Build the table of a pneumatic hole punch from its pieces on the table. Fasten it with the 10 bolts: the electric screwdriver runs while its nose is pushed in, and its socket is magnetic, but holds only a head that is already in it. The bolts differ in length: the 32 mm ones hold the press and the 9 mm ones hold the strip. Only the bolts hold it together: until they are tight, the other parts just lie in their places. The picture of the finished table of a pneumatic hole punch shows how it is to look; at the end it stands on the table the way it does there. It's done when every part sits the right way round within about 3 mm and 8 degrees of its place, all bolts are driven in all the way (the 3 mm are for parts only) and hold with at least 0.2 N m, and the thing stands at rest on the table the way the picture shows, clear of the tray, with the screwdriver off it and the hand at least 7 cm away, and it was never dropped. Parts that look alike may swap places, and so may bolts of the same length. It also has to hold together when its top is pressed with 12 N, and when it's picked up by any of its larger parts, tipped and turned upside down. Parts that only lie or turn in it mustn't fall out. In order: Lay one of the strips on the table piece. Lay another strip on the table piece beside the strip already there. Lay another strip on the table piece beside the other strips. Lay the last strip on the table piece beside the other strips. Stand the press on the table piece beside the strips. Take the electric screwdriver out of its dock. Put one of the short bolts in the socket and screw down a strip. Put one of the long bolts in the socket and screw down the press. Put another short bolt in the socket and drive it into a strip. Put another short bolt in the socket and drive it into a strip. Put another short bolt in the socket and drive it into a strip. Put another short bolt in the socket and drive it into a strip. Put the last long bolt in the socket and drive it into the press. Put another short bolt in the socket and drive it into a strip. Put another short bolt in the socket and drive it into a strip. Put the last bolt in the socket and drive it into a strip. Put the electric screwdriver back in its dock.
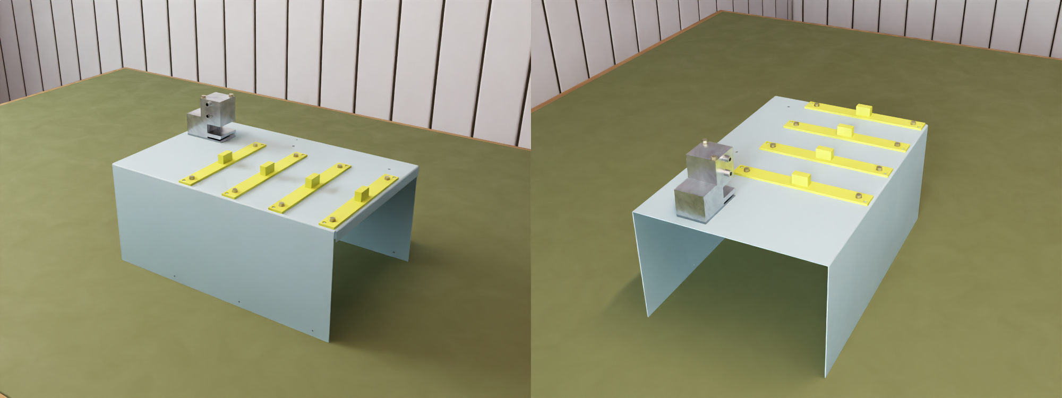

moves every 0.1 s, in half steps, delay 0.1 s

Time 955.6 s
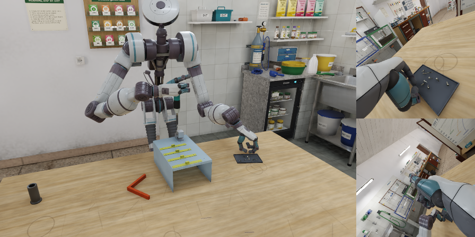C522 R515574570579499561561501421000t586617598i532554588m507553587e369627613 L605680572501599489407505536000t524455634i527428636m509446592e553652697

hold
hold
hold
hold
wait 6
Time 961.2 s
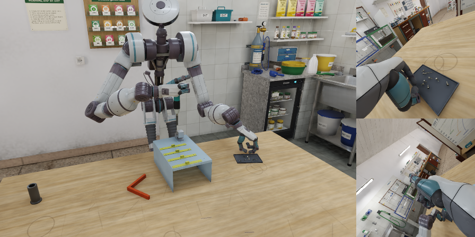C522 R515575571579499561561501421000t586617598i532554588m507553587e368627613 L605680572501599489407505536000t524455634i527428636m509446592e553652697

R500502502
hold
hold
R500500500
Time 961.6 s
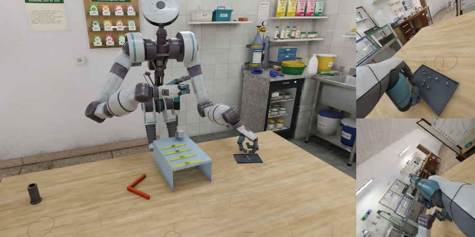C522 R515575571579499561561501421000t586617598i532554588m507553587e368627614 L605680572501599489407505536000t524455634i527428636m509446592e553652697

hold
hold
R500498500
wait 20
R500500500
R500502500
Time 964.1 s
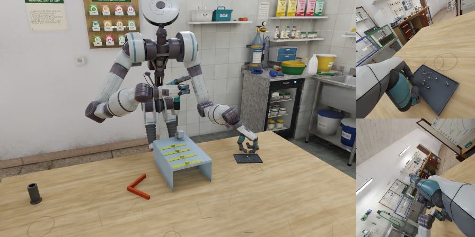C522 R515576571579499561561501421000t586617598i532554588m507553587e369627614 L605680572501599489407505536000t524455634i527428636m509446592e553652697

R500508502
R500514502
R500516502
R502516500
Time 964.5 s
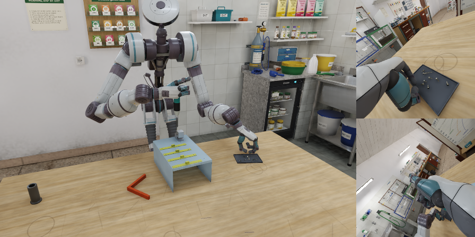C522 R515578571579499561561501421000t586617598i532554588m507553587e369628615 L605680572501599489407505536000t524455634i527428636m509446592e553652697

R502512500
hold
hold
R498500502
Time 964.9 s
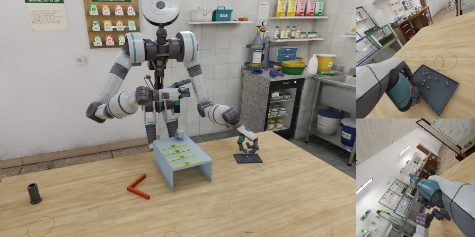C522 R515580571579499561561501421000t586617598i532554588m507553587e369629616 L605680572501599489407505536000t524455634i527428636m509446592e553652697

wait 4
R500498500
hold
R500498500
hold
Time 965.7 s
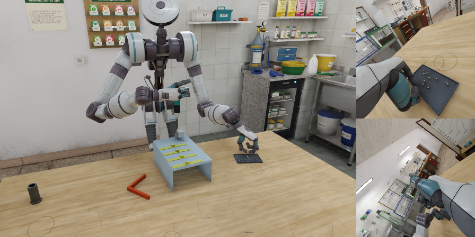C522 R515580571579499561561501421000t586617598i532554587m507553587e369629616 L605680572501599489407505536000t524455634i527428636m509446592e553652697

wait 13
R500500500
R500504500
R500506500
R500506500
R500504500
R500506500
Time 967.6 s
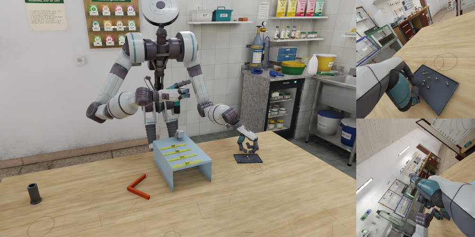C522 R515581571579499561561501421000t586617598i532554587m507553587e369630617 L605680572501599489407505536000t524455634i527428636m509446592e553652697

R500508500
hold
hold
hold
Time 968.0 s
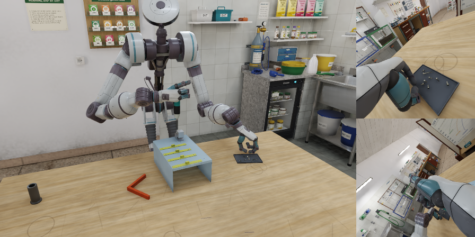C522 R515582571579500561561501421000t586617598i532554587m507553587e369629617 L605680572501599489407505536000t524455634i527428636m509446592e553652698

R500506498i500501493
hold
hold
hold
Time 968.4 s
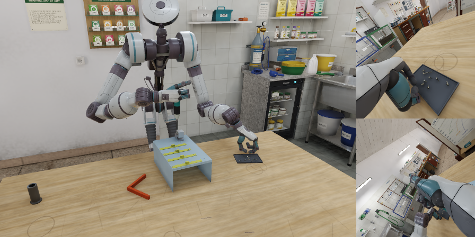C522 R515582571579500561561501421000t586617598i532554587m507553588e369629617 L605680572501599489407505536000t524455634i527428636m509446592e553652697

hold
R498506500
hold
hold
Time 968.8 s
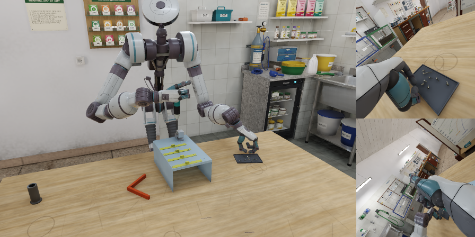C522 R515582571579500561561501421000t586617598i532554587m507553588e368630617 L605680572501599489407505536000t524455634i527428636m509446592e553652697

R500504498
R500506498
hold
R500506498
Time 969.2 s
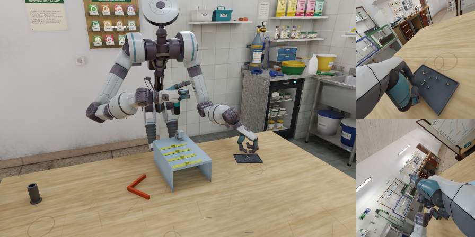C522 R515583571579501561561501421000t586617598i532554587m507553588e368630617 L605680572501599489407505536000t524455634i527428636m509446592e553652697

hold
hold
R500506498
hold
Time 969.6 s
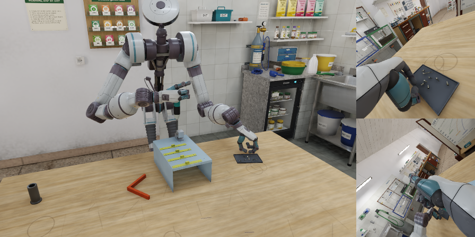C522 R515583571579501561561501421000t586617598i532554587m507553588e368630617 L605680572501599489407505536000t524455634i527428636m509446592e553652697

hold
hold
hold
hold
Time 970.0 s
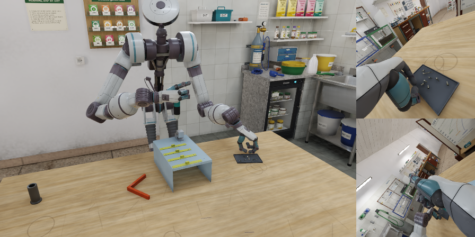C522 R515583571579501561561501421000t586617598i532554587m507553588e369630617 L605680572501599489407505536000t524455634i527428636m509446592e553652697

hold
Re517522521
R500506500e517524521
R500508500
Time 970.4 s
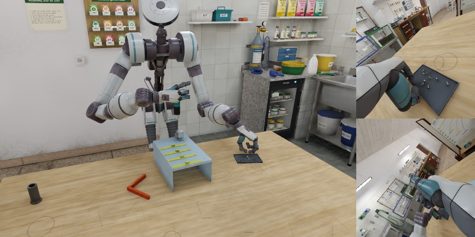C522 R515583571579501561561501421000t586617598i532554587m507553588e369630618 L605680572501599489407505536000t524455634i527428636m509446592e553652697

hold
hold
hold
hold
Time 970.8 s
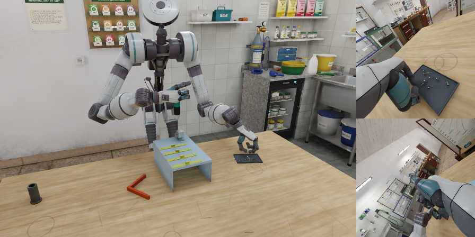C522 R515583571579501561561501421000t586617598i532554587m507553588e371632619 L605680572501599489407505536000t524455634i527428636m509446592e553652697

R500506498
hold
R500508498
hold
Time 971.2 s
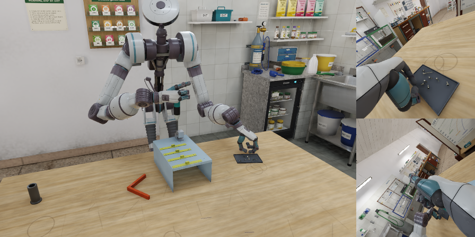C522 R515583571579501561561501421000t586617598i532554587m507553588e371632619 L605680572501599489407505536000t524455634i527428636m509446592e553652697

hold
hold
hold
hold
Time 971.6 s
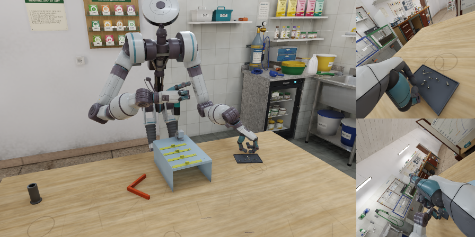C522 R515584571579501561561501421000t586617598i532554587m507553588e371632619 L605680572501599489407505536000t524455634i527428636m509446592e553652697

hold
R498508498
hold
R500506498
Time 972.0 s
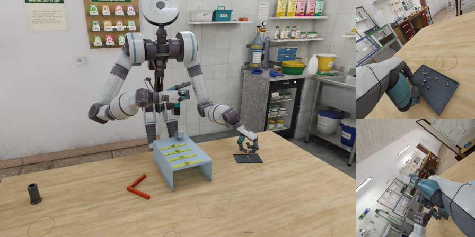C522 R515584571579501561561501421000t586617598i532554587m507553588e371632619 L605680572501599489407505536000t524455634i527428636m509446592e553652697

hold
R500506500
hold
hold
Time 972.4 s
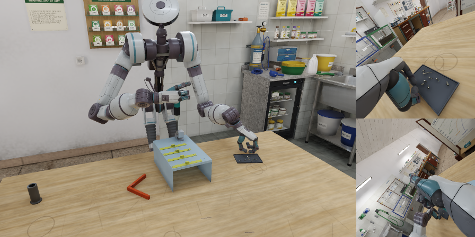C522 R515584571579501561561501421000t586617598i532554587m507553588e371632619 L605680572501599489407505536000t524455634i527428636m509446592e553652697

R500506498
R500508498
hold
hold
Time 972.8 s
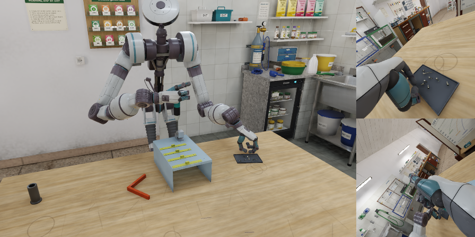C522 R515584571579501561561500421000t586617598i532554587m507553588e371632620 L605680572501599489407505536000t524455634i527428636m509446592e553652697

hold
R500506496502502498500m500502492
hold
hold
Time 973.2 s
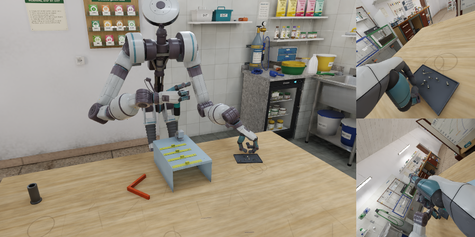C522 R515584571579501561561500421000t586617598i532553587m507553588e371632619 L605680572501599489407505536000t524455634i527428636m509446592e553652697

hold
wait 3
Re513516517
hold
hold
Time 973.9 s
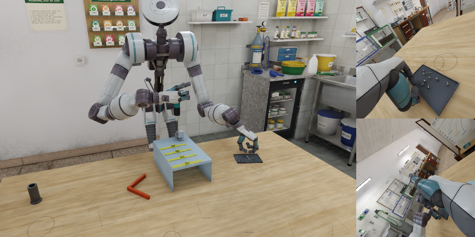C522 R515584571579501561561501421000t586617598i532553587m507553588e371633620 L605680572501599489407505536000t524455634i527428636m509446592e553652697

hold
R498508498
hold
hold
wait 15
